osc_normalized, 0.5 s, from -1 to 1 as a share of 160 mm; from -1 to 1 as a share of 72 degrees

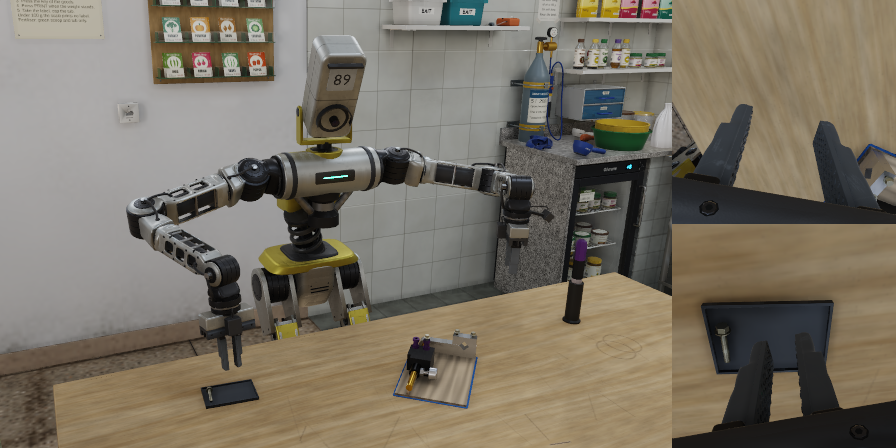R 410 -399 64, 12 3 -99, -10 99 1, 18. L 440 350 182, -2 1 -100, 85 -52 -2, 46. Base. Camera 1633 -761 779, -85 43 -30, 45 90 1

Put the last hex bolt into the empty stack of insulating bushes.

[-0.047, -0.279, -0.124, -0.001, 0.088, -0.212, 0.67, 0.000, 0.000, 0.000, 0.000, 0.000, 0.000, 0.16, 0.000, 0.000, 0.000]
